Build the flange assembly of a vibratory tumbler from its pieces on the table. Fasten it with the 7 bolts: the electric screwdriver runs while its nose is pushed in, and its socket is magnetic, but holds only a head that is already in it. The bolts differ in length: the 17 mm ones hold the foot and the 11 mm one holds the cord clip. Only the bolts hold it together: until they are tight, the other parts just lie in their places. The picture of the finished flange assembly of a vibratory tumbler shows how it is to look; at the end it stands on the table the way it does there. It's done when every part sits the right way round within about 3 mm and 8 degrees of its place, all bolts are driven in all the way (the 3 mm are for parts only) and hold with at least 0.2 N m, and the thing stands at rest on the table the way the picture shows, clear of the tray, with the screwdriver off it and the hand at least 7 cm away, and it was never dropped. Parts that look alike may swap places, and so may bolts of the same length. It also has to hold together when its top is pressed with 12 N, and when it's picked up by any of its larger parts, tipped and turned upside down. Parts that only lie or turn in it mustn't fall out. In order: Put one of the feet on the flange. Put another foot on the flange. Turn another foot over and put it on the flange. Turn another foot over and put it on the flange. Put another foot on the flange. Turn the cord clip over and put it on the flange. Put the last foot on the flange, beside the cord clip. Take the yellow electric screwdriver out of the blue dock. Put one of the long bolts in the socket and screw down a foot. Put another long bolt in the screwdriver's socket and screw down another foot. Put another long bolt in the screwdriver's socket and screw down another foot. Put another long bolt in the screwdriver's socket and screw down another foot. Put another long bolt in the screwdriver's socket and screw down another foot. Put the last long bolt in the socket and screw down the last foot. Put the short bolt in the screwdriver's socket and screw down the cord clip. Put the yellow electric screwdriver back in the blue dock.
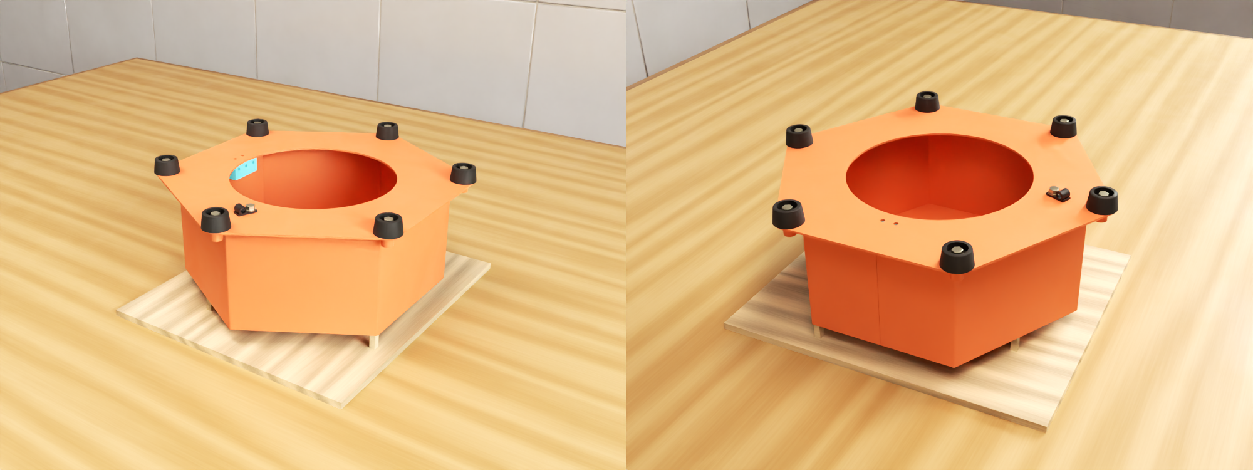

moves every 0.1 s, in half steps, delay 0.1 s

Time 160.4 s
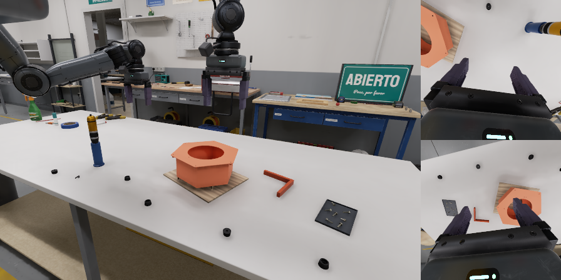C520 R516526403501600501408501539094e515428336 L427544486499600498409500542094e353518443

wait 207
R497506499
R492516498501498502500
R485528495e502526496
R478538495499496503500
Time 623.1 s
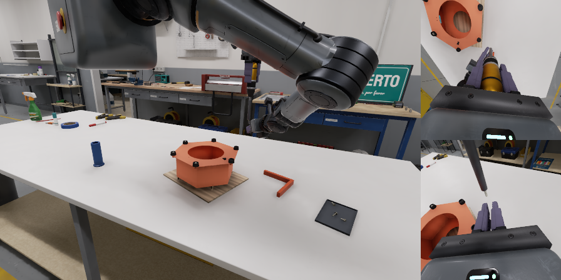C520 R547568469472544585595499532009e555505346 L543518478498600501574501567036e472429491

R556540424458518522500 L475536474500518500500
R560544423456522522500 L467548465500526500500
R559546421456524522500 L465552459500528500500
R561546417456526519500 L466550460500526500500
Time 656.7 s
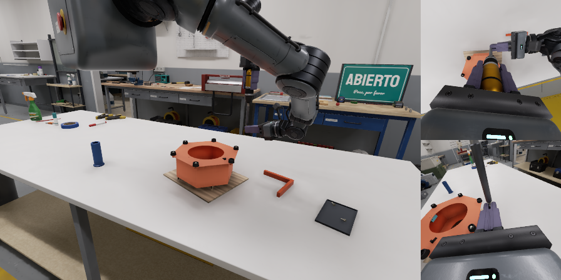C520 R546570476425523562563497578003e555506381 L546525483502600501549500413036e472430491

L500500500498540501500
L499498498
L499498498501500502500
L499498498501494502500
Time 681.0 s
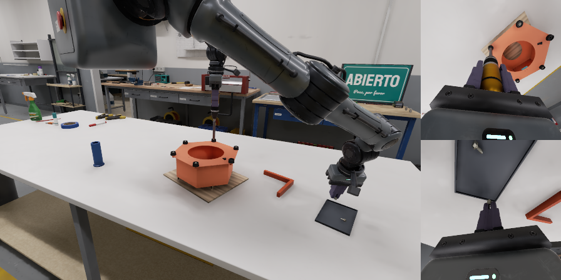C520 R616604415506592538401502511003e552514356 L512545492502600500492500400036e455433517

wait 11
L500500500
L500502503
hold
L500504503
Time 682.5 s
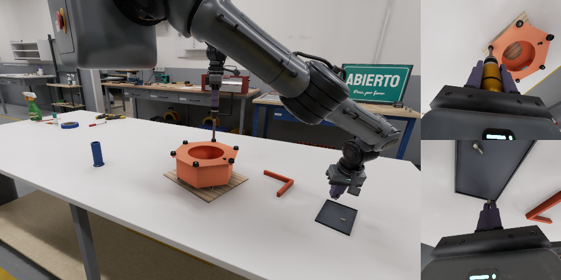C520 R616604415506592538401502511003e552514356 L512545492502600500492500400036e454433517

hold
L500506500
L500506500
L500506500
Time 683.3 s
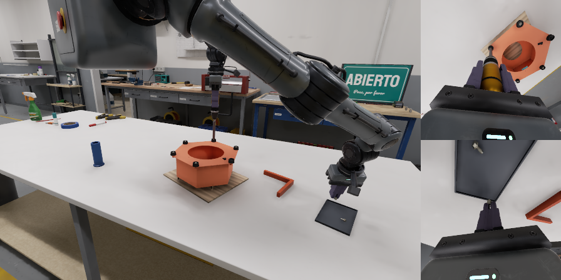C520 R616604415506592538401502511003e552514356 L512546492502600499492500400036e455433518

L500506500
hold
L500508500
hold
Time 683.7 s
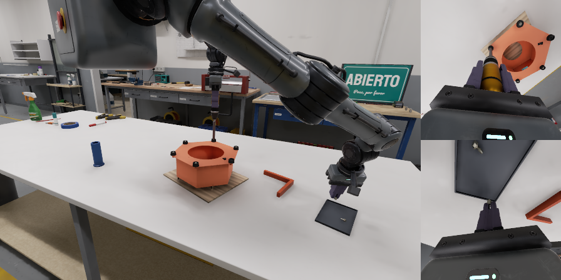C520 R616604415506592538401502511003e552514356 L512546492501600499492500400036e455434518

hold
L500508500
hold
hold
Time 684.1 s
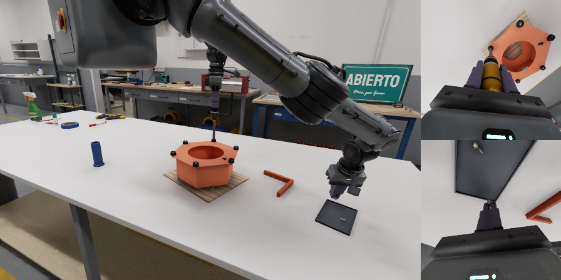C520 R616604415506592538401502511003e552514356 L512547492501600499492500400036e455434518

L500508500
hold
hold
hold
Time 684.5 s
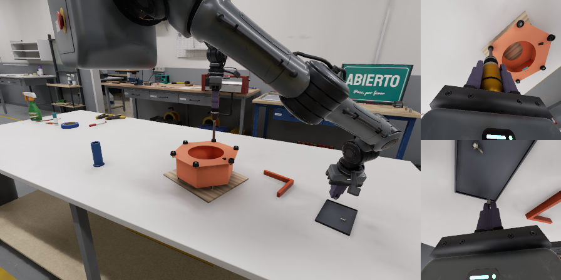C520 R616604415506592538401502511003e552514356 L512547492501600499492499400036e455434518

L500508500
hold
hold
L500508500e500512506
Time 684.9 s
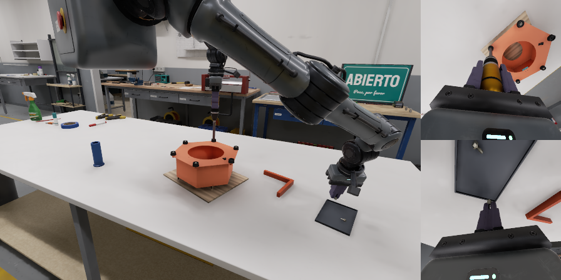C520 R616604415506592538401502511003e552514356 L512547492501600499492499400036e455434518

hold
L498508501e498520513
L498510501
hold
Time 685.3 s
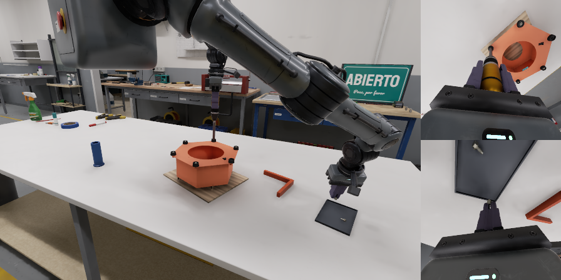C520 R616604415506592538401502511003e552514356 L512547492501600499492500400036e455436519

hold
L500510500
hold
hold
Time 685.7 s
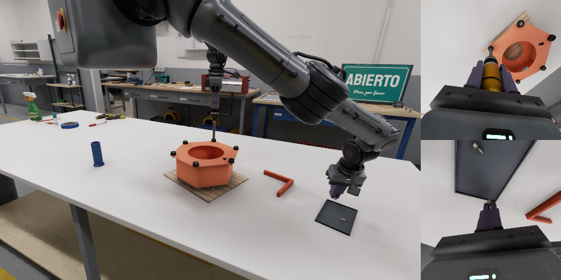C520 R616604415506592538401502511003e552514356 L512547492501600499492499400036e455437520

hold
hold
hold
hold
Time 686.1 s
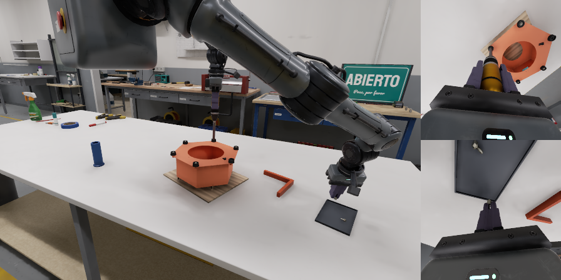C520 R616604415506592538401502511003e552514356 L512548492501600499492499400036e455437520

hold
hold
hold
hold
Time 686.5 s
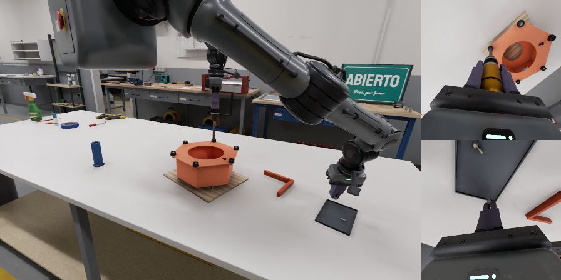C520 R616604415506592538401502511003e552514356 L512548492501600499492499400036e455437520

hold
hold
hold
hold
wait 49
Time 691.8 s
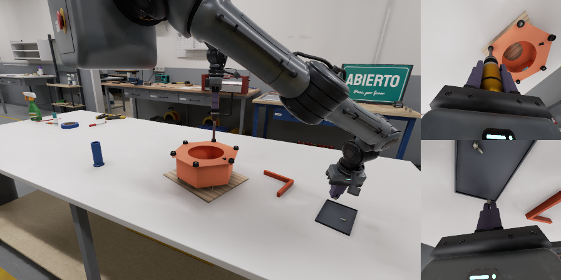C520 R616604415506592538401502511003e552514356 L512548492501600499492499400036e455437520

hold
R497498503500496500500 L500502500
R489496509500484497500 L501486502
R480490520502470493500 L504466502
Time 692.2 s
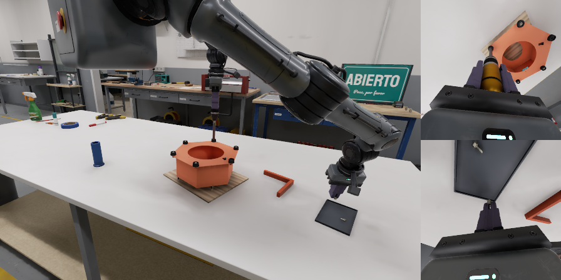C520 R615604415506592538400503508003e552514356 L512547492501600499492499400036e455437520

R471482530505452490500 L513442497
R461476538507438486500 L529424491500496500500
R460472542509430482500 L552426487500494500500
R460474542511428482500 L569436483500492500500
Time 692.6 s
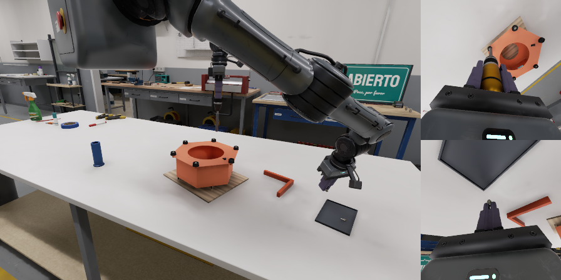C520 R607600423498591542406512469003e552513355 L516534491502600499494499400036e453431518

R458474543513428481500 L578442481502492499500
R457472545514430480500 L579446482502492499500
R454472545517430480500 L575450486500492500500
R454474545519430479500 L568458487500492500500
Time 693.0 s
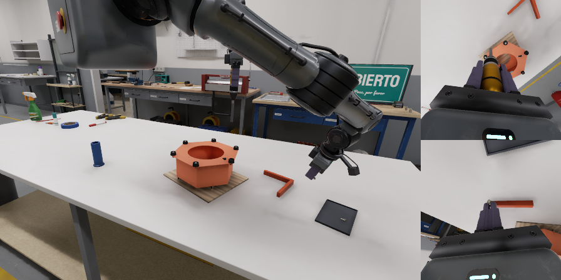C520 R597594433487587547438530427003e554510355 L533522487502600500500500400036e461428507

R452472546520432478500 L553480492502494499500
R453472543523432478500 L535502494
R454474542525432476500 L516514497
R454474542526434475500 L506514500
